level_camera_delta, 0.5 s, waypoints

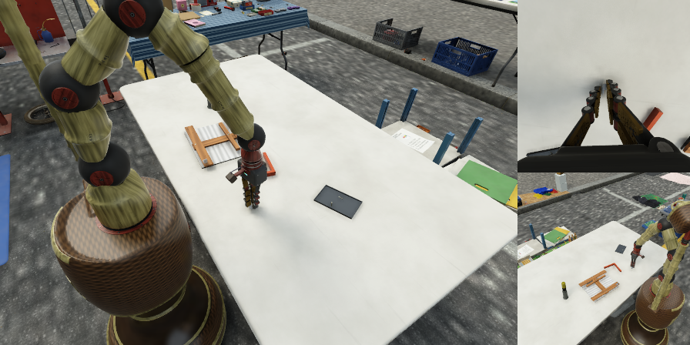R -25 778 697, 0 100 0, -66 0 75, 12. Base. Camera 814, 0 68 74, 100 1 0

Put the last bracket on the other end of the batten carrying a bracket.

R501519499500500500500 B500500500
